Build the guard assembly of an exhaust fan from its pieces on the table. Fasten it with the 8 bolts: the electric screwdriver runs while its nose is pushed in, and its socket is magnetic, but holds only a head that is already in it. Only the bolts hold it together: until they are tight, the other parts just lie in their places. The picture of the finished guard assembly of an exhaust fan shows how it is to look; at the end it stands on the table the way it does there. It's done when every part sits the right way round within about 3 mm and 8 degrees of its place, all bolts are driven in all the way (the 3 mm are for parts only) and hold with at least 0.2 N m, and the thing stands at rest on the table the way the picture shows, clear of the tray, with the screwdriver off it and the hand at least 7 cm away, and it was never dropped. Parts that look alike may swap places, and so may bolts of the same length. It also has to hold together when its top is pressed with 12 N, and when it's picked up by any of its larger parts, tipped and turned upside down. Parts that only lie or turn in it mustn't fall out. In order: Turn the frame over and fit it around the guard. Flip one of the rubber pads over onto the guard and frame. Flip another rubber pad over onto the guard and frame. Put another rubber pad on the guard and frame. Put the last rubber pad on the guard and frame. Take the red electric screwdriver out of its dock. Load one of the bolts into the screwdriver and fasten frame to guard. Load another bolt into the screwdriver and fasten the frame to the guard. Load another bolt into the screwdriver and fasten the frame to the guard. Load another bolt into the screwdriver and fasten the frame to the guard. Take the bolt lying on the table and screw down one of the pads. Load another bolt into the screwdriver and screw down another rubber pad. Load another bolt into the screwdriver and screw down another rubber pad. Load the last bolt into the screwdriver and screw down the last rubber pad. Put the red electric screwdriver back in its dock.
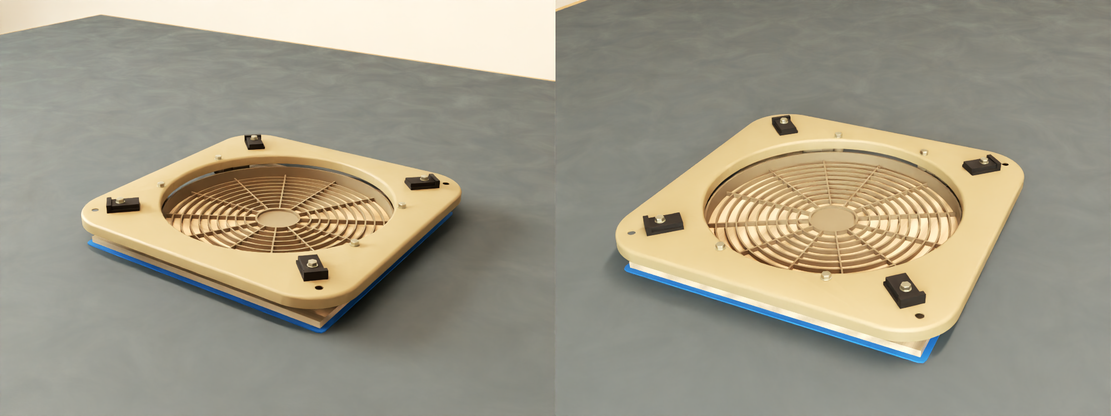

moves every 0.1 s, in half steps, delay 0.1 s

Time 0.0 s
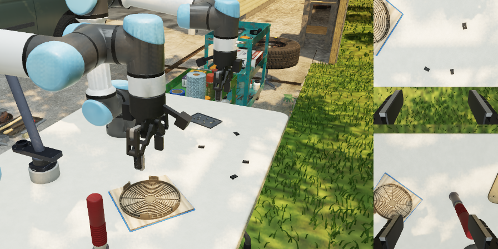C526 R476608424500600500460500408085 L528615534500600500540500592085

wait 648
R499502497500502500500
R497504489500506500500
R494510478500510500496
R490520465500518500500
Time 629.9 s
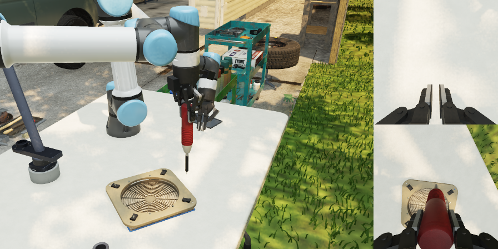C526 R498615489503600503557501418035 L514670590488591462406501533009

R507518423 L520498603537488491500
R504524452 L515494603537486491500
R502526476 L511492603537486491500
R501524489 L510490600534486492500
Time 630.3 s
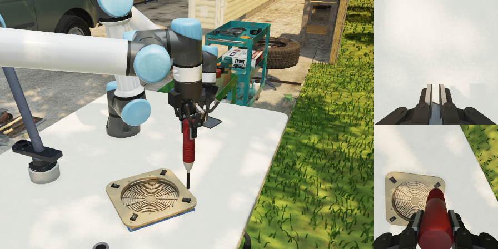C526 R499621477503600503557501418035 L518669612496599486403500523009

R501514498 L508500576526490494500
L504514546518494496500
L502524522
L501526507504498500500
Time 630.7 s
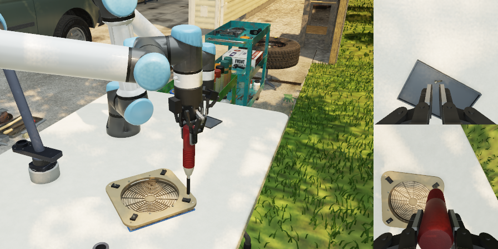C526 R499623476503600503557501418035 L519671624499600498402500518009

R500498500 L499518502
hold
hold
hold
hold
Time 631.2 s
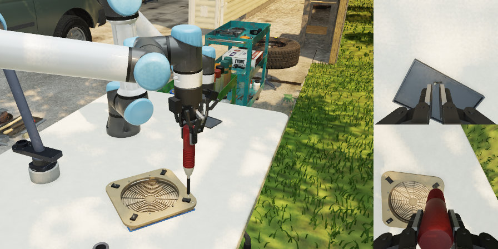C526 R499623477503600503557501418035 L519673624499600499402499518009

hold
hold
hold
hold
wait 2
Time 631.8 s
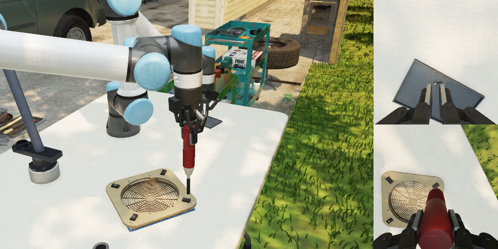C526 R499623477503600503557501418035 L519673624499600499402499518009

hold
hold
hold
hold
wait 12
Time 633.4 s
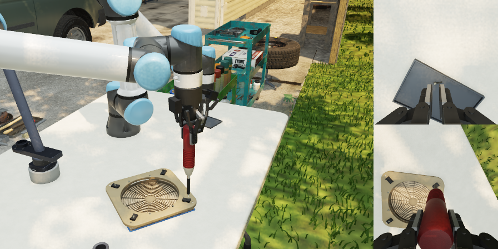C526 R499623477503600503557501418035 L519673624499600499402499518009

hold
hold
hold
hold
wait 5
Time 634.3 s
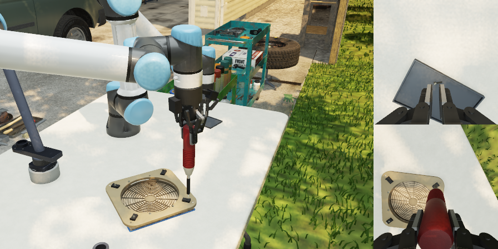C526 R499623477503600503557501418035 L519673624499600499402499518009

hold
hold
hold
hold
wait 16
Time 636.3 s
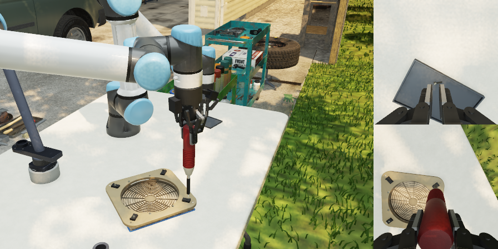C526 R499623477503600503557501418035 L519673624499600499402499518009

hold
hold
hold
hold
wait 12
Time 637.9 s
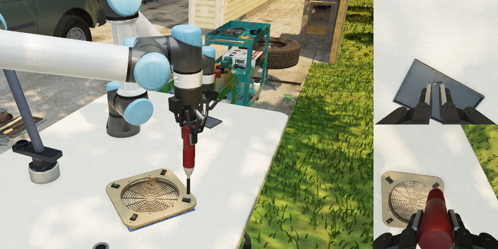C526 R499623477503600503557501418035 L519673624499600499402499518009

hold
hold
hold
hold
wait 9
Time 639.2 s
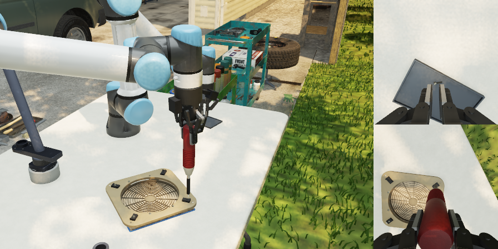C526 R499623477503600503557501418035 L519673624499600499402499518009

hold
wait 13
R498498499 L500504500500500500497
R499502497 L500512500
R498504496 L500520500501500498495
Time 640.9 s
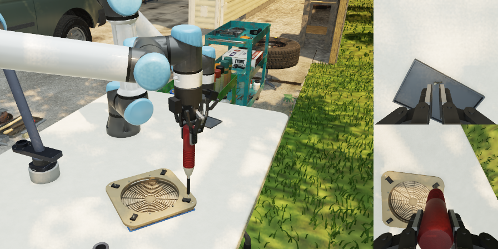C526 R499623476503600503557501418035 L519674624499600499402499518003

R495504497 L500526500
R494504499 L498524499
L500516500
R500500500 L500510500
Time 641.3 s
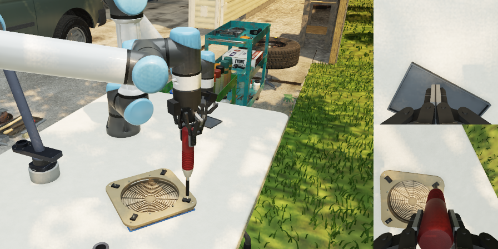C526 R498625476503600503557501418035 L519679624500600500402500518000

R501498498 L500508500
R500500500
R500500500 L500504500
R500500500 L499504502
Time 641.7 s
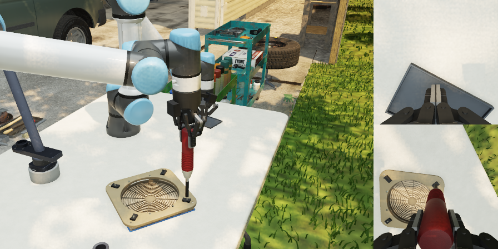C526 R498625476503600503557501418035 L519680624500600500402500518000

L499504506
R500498500 L501504510
L502504513
L502504513
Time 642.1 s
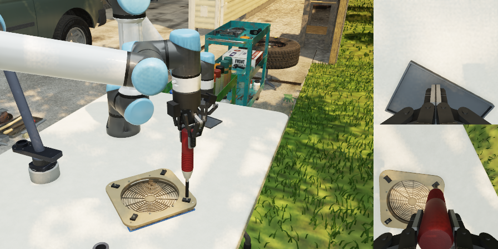C526 R498625476503600503557501418035 L519680626500600500402500518000

L502504513
L501500510
L502490505
L501482503502496501500
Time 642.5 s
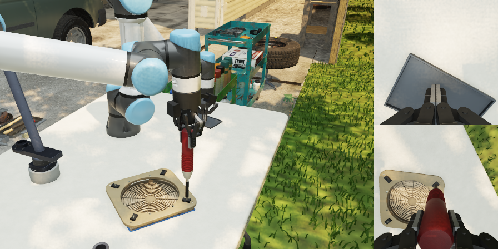C526 R498625476503600503557501418035 L519679628500600500402500518000

L501484503502486501500
L499490502500472500500
L497494501500456500500
L496496500502442501514
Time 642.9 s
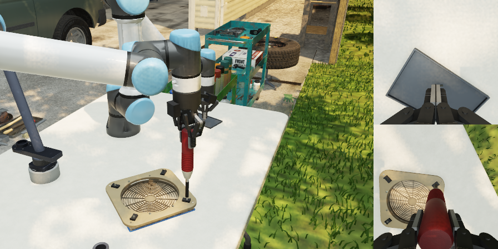C526 R498625476503600503557501418035 L519676628500600500400500502000

L493498501502436501506
L495496502500432500507
L495496502500432500500
L496496500502432501503
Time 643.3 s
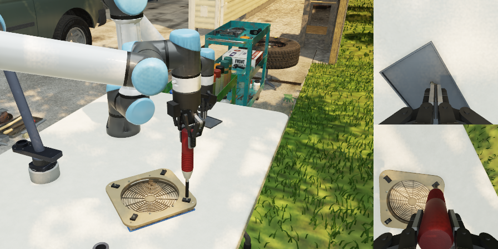C526 R498625476503600503557501418035 L518676629499600501411500454004

L497496501502432501500
L497496501502432501500
L495496502500432500500
L496498502500436500503
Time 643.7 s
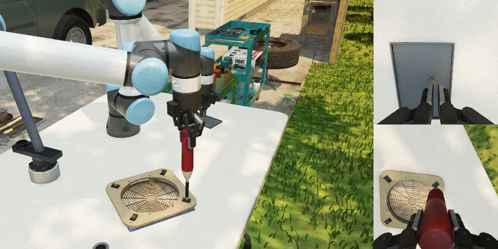C526 R498625476503600503557501418035 L517675629498600501447500415006

L496498502502442501500
L496498502502452501500
L499498502500468500500
L499498502500482500500
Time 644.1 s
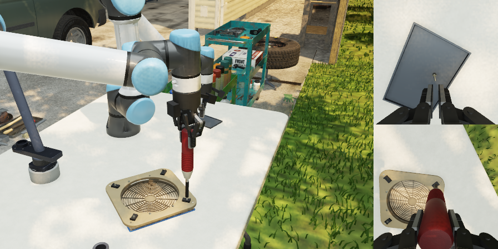C526 R498625476503600503557501418035 L516674629498600501485500401007

L500500500
hold
L500500500
hold
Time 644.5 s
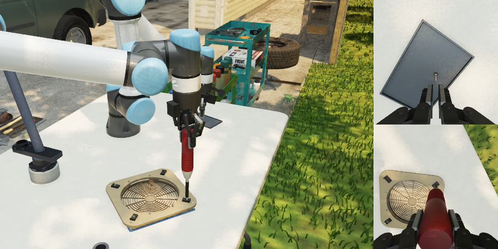C526 R498625476503600503557501418035 L516674629498600501489500401007

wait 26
R500498500 L500504500
R500500500 L500510500500498500500
R500504500 L501518498
R498506499 L500526500500496500500
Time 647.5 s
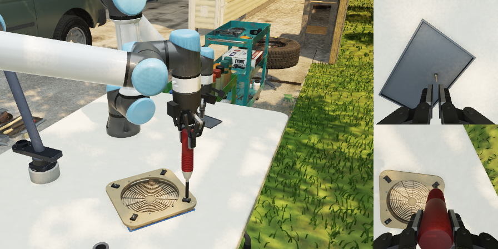C526 R498626476503600503557501418035 L516676629498600501490500400007

R498506499 L500526500
R500506500 L500518500
R500508500 L500512500
L500510500
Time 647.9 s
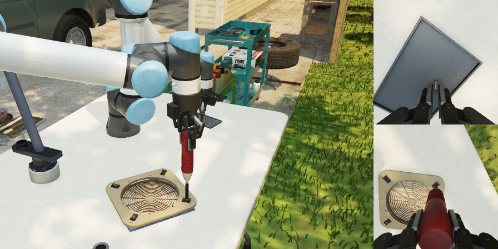C526 R498627476503600503557501418035 L516681629497600500492500400007

R498506499 L500506500
hold
hold
R500506500 L500504500500500500495
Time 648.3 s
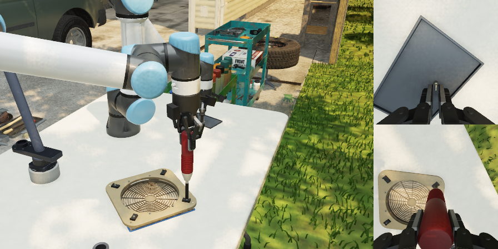C526 R498627476503600503557501418035 L516681629498600500492500400008

hold
R500508500 L498504499500500500494
L498504499
hold
